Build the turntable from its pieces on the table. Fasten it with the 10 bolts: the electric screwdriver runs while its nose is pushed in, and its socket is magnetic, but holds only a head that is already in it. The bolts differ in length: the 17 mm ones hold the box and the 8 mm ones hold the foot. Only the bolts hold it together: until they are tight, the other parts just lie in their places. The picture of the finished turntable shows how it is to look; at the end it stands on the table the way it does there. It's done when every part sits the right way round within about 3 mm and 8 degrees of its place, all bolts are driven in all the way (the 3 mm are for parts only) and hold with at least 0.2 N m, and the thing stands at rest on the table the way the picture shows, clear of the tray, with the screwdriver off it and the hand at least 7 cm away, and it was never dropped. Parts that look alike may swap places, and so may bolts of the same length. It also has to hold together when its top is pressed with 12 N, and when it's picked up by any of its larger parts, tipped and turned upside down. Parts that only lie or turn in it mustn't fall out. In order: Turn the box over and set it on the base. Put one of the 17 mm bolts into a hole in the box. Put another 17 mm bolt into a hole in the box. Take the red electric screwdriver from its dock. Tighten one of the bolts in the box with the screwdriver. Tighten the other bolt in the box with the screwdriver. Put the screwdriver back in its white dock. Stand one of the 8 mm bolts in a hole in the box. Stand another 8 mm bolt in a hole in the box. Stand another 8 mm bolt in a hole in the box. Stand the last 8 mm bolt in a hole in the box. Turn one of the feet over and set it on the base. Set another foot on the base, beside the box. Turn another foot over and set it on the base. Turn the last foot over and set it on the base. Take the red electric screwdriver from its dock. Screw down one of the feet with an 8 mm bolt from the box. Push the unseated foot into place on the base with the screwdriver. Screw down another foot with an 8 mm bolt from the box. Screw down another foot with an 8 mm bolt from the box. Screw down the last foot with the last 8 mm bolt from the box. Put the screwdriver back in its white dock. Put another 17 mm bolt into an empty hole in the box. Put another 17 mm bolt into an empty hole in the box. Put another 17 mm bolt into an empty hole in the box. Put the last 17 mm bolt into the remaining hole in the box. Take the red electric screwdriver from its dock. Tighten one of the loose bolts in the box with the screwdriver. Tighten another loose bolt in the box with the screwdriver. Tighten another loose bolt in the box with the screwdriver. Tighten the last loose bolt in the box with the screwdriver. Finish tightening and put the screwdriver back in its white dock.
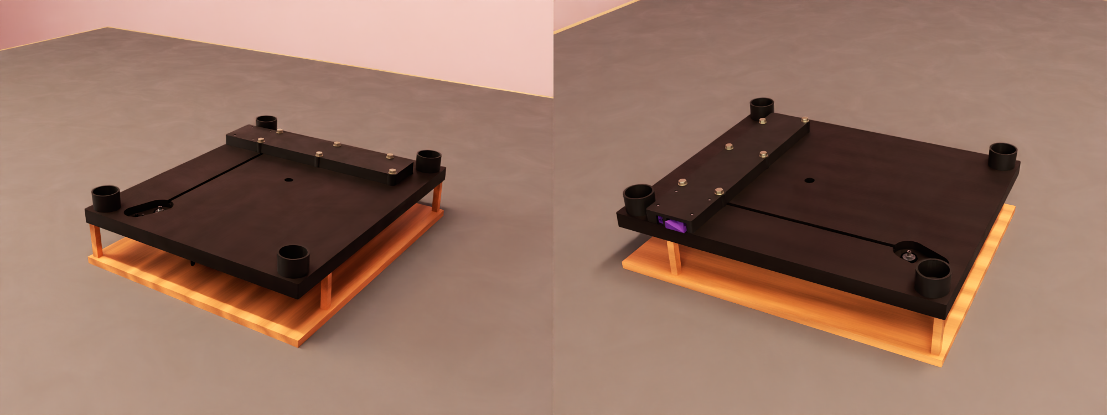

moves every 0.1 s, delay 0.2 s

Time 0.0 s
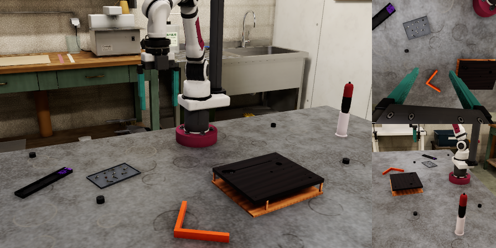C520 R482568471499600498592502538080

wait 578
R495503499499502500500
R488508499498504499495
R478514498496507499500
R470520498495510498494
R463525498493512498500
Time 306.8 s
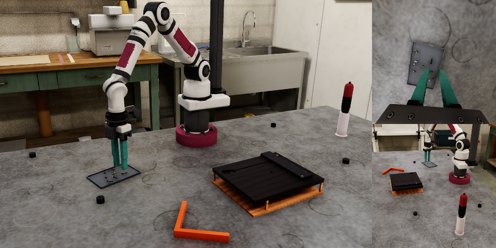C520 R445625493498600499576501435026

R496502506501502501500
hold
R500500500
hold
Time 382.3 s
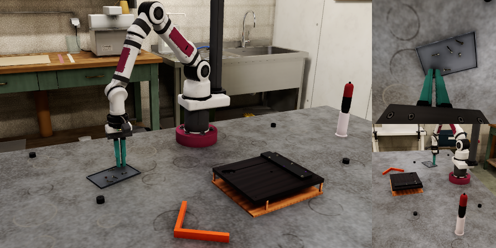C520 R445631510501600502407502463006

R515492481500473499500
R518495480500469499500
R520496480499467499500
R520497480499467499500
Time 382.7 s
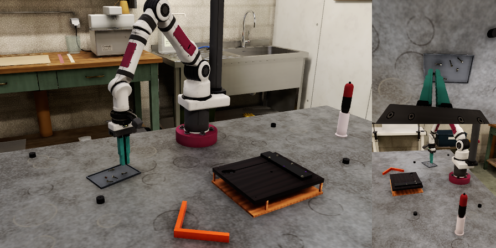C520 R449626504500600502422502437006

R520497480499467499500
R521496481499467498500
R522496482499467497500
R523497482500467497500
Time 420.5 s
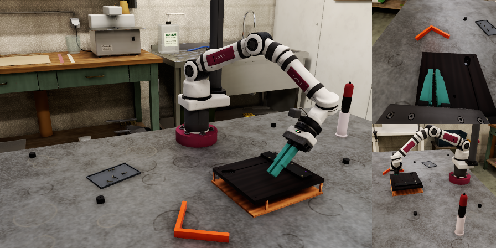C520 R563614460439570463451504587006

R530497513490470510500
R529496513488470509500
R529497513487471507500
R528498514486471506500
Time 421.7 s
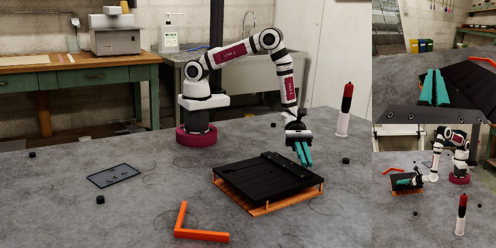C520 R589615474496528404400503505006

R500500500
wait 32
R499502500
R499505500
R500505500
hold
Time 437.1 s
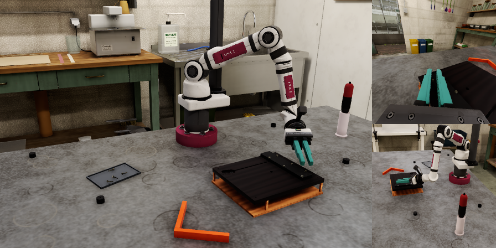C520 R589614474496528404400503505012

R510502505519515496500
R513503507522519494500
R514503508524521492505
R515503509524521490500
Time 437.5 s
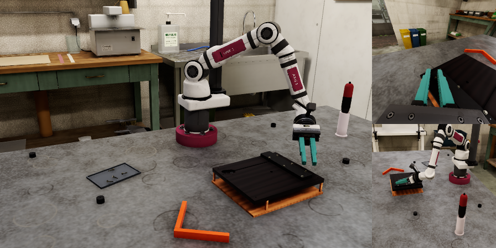C520 R592614475483545413402503521017

R515503510522522488503
R515504510520523486500
R516504511519523485503
R515504511517524484500
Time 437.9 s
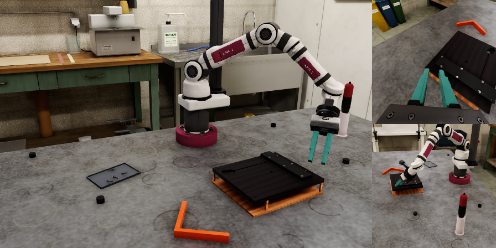C520 R599615479467575442415504553025

R515504511515525484503
R516504512513526483500
R516504513510527482503
R516504513508527483500
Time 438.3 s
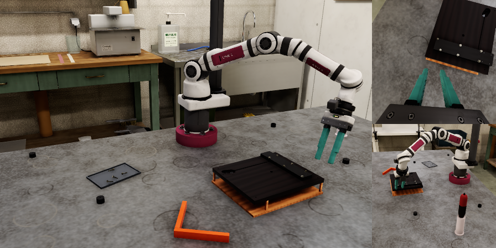C520 R607615483472593475440504580031

R516503514506528483503
R516504514504529483500
R517504515503530484504
R517504516501531485500
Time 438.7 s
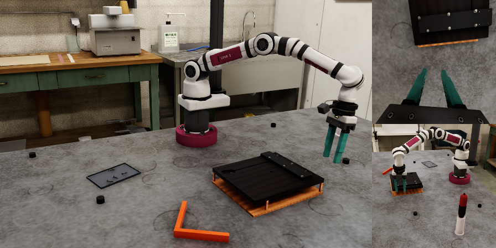C520 R615616488492600494478504597037

R516504517499531487500
R517504518498531489500
R517504518497532490500
R518504519496532491500
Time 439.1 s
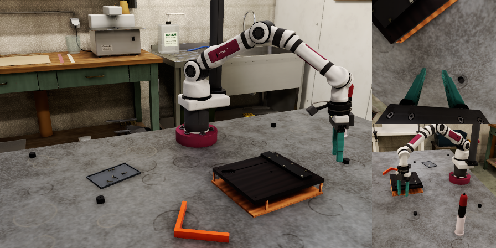C520 R623617494513599493524503597041

R518504520496532493504
R518503520496532495500
R517503520496533496500
R516504521497533497497
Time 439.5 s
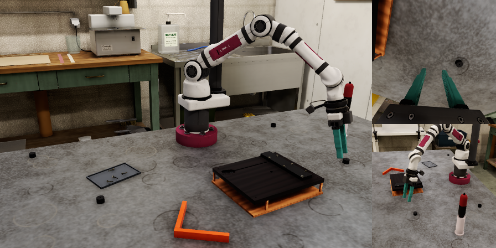C520 R630618502519596479567503574041

R517504522498533498500
R516503521498532499500
R514504520499530499500
R511504516500523499500
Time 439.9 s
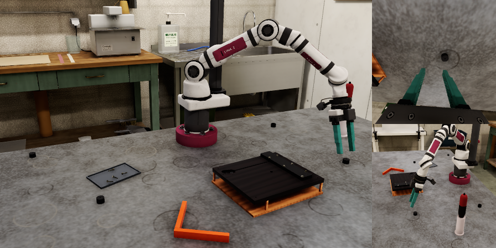C520 R637620511509594467594502533042

R508502511500515500500
R504501505500508500500
hold
R500500500
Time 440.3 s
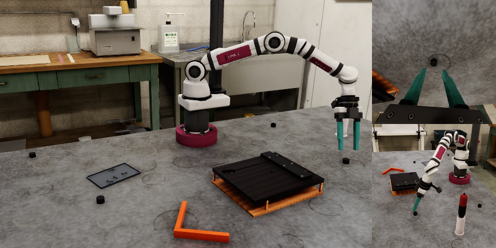C520 R641621518497594465600502498042

hold
hold
hold
hold
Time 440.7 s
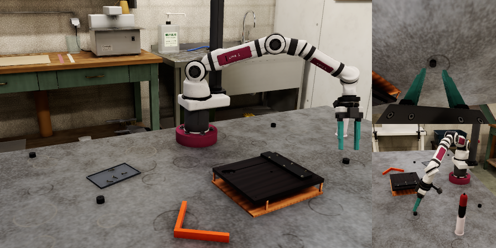C520 R642621518497594465600502496042

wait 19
R500500500500500500495
R500502500497500500500
R500506499491500500493
R498511497484501501500
R497515496478501501500
R498516497478500500500
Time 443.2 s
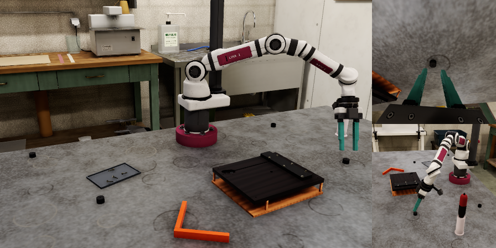C520 R642622518497591459600502496035

R499516499483499500500
R499512500490499500500
R500508500496500500475
R500505500
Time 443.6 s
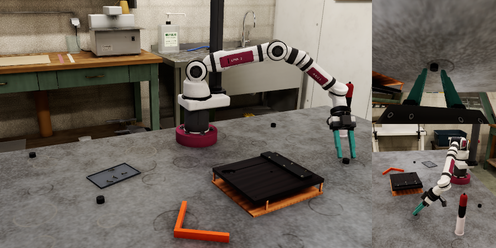C520 R641629517495576435600501495035

hold
hold
hold
hold
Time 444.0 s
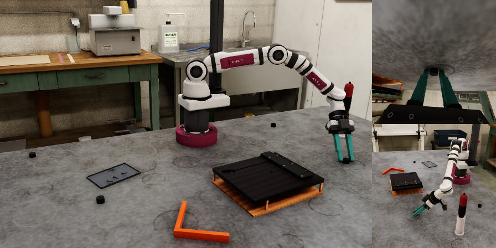C520 R641631517495573432600501494027

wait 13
R500496500
R500491500501500500500
R497488501505501500500
R494487502511503500500
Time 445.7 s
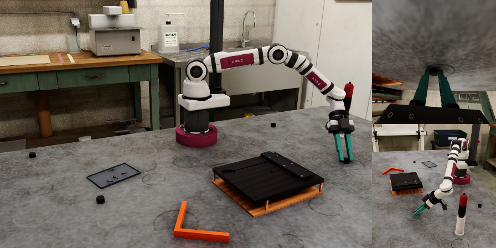C520 R641631517495573432600501495021

R490490503519505499500
R486496505526506498500
R483499507530507497500
R483500507532508496500
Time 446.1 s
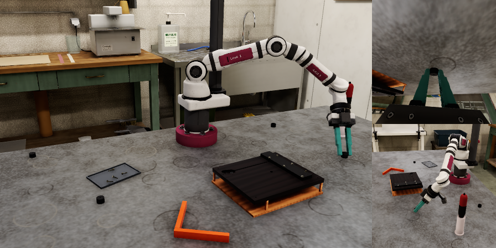C520 R638626518494583445600501491021

R483500507533508495500
R482499507533508494500
R482500507533507493500
R483500507532507492500
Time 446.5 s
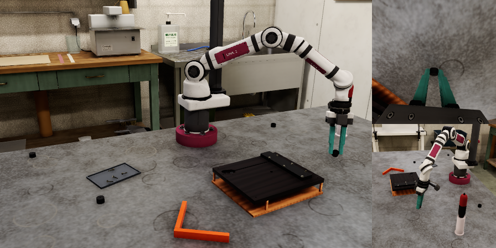C520 R630626520496599489598502481021

R483500508532508491500
R483500507532508490500
R485501506530507490500
R487502505526506490500
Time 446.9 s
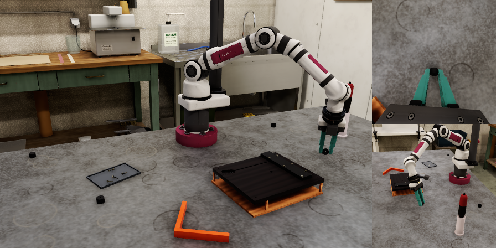C520 R622627523509593535595502470021

R490505504519505492500
R493508502511503495500
R497510501505501498500
R499510501
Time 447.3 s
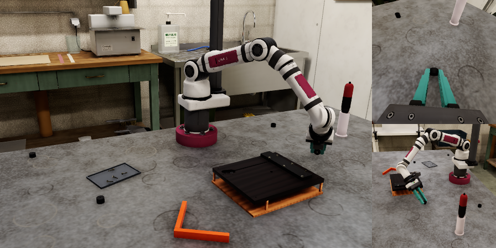C520 R617629525526572565593501462021

R500507501
R500504500500500500515
R500502500500500500508
hold
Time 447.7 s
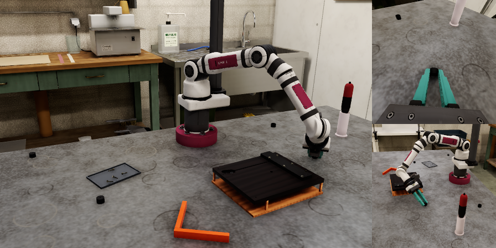C520 R616633526527568568592501461021

R500500500
hold
hold
hold
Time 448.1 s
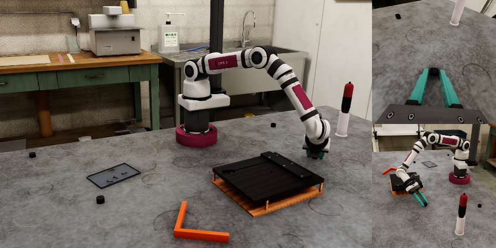C520 R616633526527568568592501461029

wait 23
R500500500497500501503
R500499500492500503500
R500498500485500507500
R500498500477500511500
R500498500471500513500
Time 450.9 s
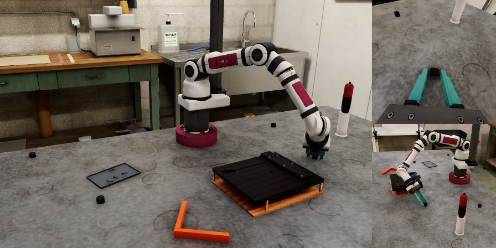C520 R616633526526572564592501461032

R499498500469500514500
R500499500469500514500
R501499500469499514500
R500500500468499514500
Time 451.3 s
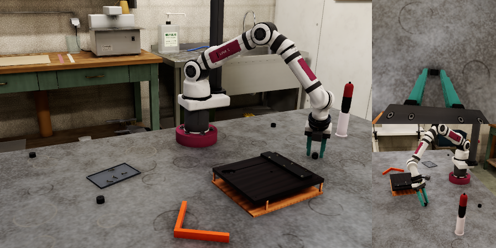C520 R615631526511595530592502460032

R500501500468500514500
R501501499468500514500
R500501498468500514500
R500501498468500514500
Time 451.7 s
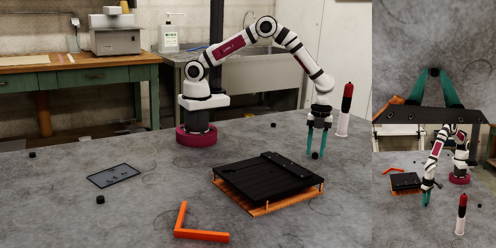C520 R616631526491598484591502460032

R500502499468500513500
R500502500472500511500
R500502500480500509500
R499502500488500506500
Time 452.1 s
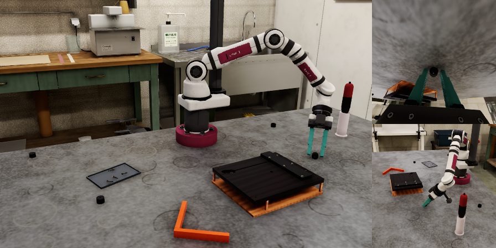C520 R616630527472577442591502459032

R499501500494500502500
R499501500498500500478
hold
hold
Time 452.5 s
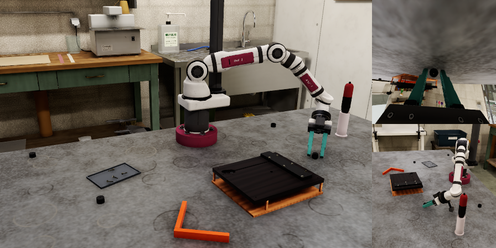C520 R617631527466561428591501458032

hold
hold
hold
hold
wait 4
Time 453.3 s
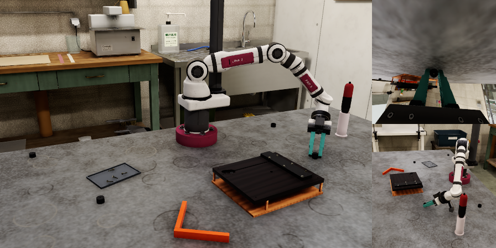C520 R616631527467561428591501458021

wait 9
R500498499
R500494498501501500500
R500490492505503498500
R500488484511505495500
R500488476517508491500
R498489469522511488500
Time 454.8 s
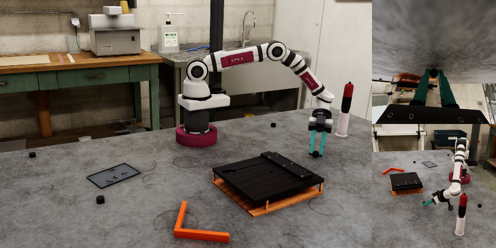C520 R616629526466562429590501457021

R497490464524512485500
R497490462524512484500
R495491460524513482500
R494491460523513481500
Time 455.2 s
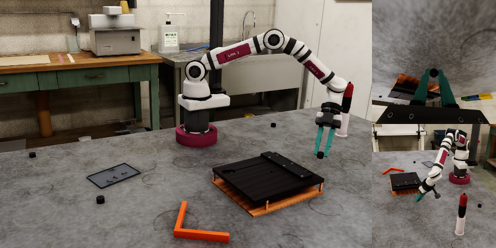C520 R615624512471586459583501444021

R493491460522513479500
R491491460521513478500
R489491460520513477500
R488491460518513477500
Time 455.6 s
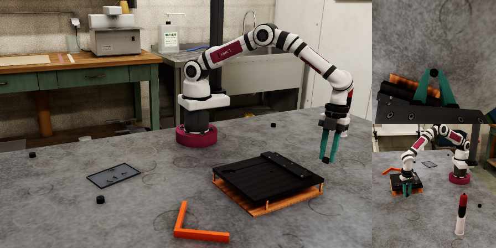C520 R612621494494600497571502429021

R487491461516512476500
R487491463515512476500
R488493469512510480500
R491495478508507486500
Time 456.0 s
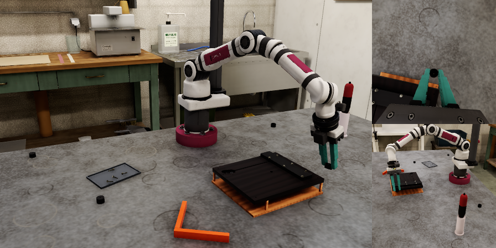C520 R606617477530593523556502417021

R495498488504504492500
hold
hold
hold
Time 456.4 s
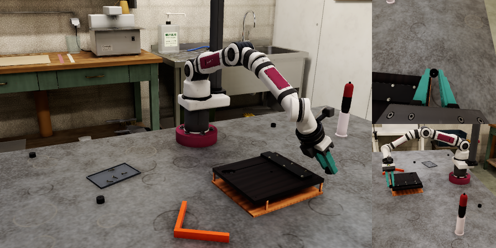C520 R602615467553580530547501412021

hold
R500500500
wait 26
R499500500
R497501501
R494503503
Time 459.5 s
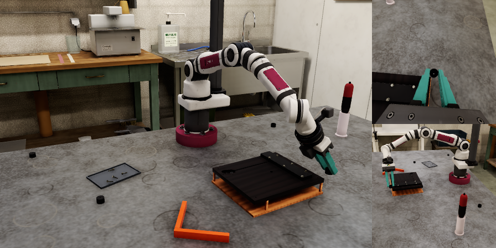C520 R602615467553580530547501412021

R489505504
R487506504
R489507504
R492506503
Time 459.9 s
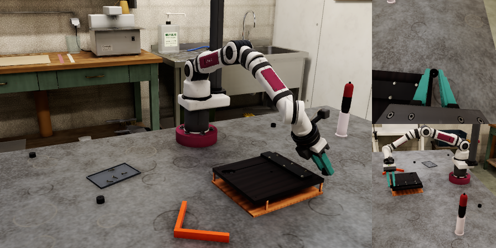C520 R599617468553580529547501412021

R495505501
R498504500
hold
hold
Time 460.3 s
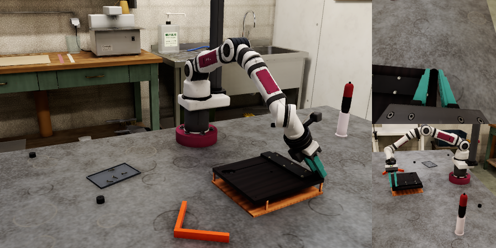C520 R596619469553580529547501412021

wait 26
R499501500
R499503500
hold
hold
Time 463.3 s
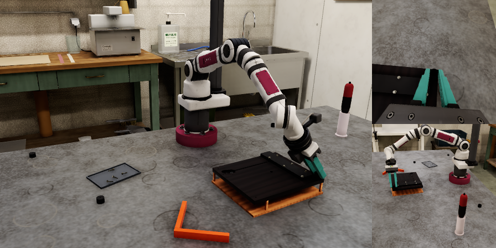C520 R595620469553580529547501412021

hold
hold
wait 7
R500501500500500500514
R500501500500500500506
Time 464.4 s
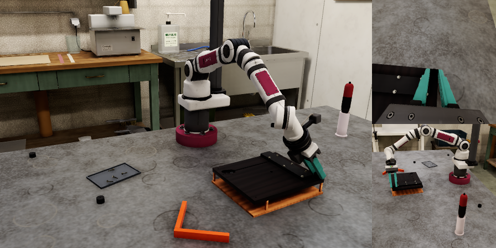C520 R595620469553580530547501412021

hold
hold
hold
hold
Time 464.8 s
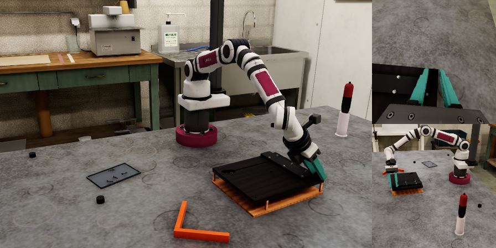C520 R595621469553580530547501412027

R500499500
R500497500
R500493500
R499489500
R499487500
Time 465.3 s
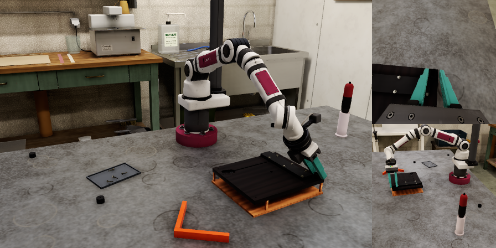C520 R595620469553580530547502412027

R500488500
R501491500
hold
hold
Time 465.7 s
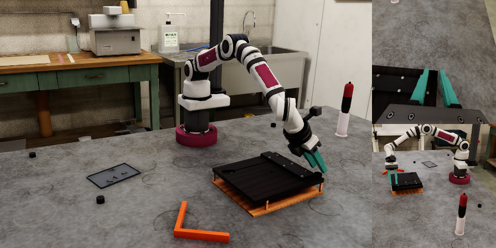C520 R595614469553580529547501412027

hold
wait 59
R500500500500500500504
R503500504500498500500
R508500511500496500503
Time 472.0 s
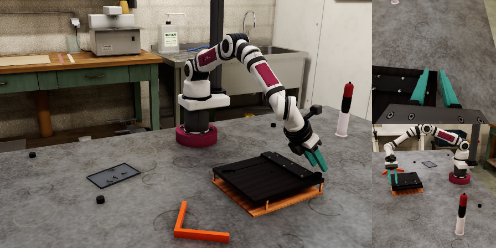C520 R595614469553580530547501412027

R514501521500493500500
R521502532500490500500
R525502540500488500500
R526501543500486500503
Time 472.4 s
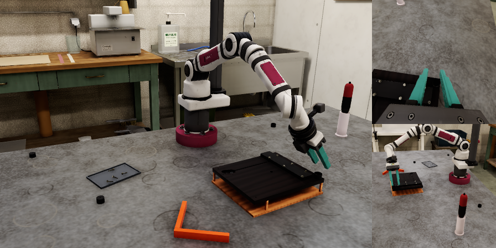C520 R600614475550580533554501416030

R524502545501485500500
R522503548501485500504
R520503549500485500500
R518502548500485500500
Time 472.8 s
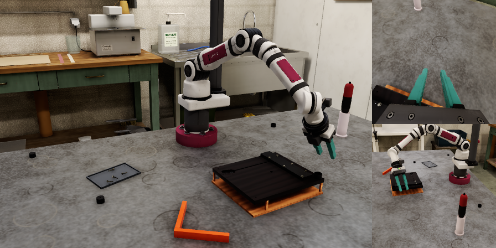C520 R611616494542580543570501429034

R515502549501485500500
R513502551501485500504
R510502551501484500500
R508502551501484500500
